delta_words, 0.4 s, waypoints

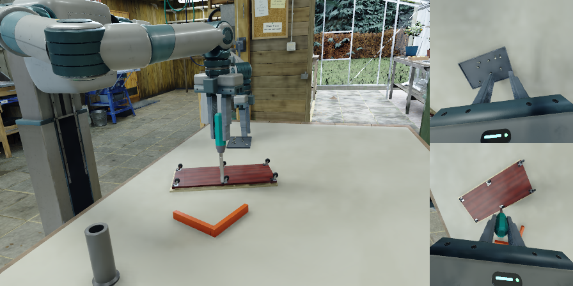R 3 235 807, 0 100 0, 81 0 -58, 28. L 116 360 1261, 5 100 -2, 34 0 94, 42. Base. Camera 1156, -2 30 95, 100 5 0

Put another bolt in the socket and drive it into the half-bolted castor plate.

R right 0 tipaway 0 close 28 L left 3 down 11 away 3 ccw 2 close 36 B500500500
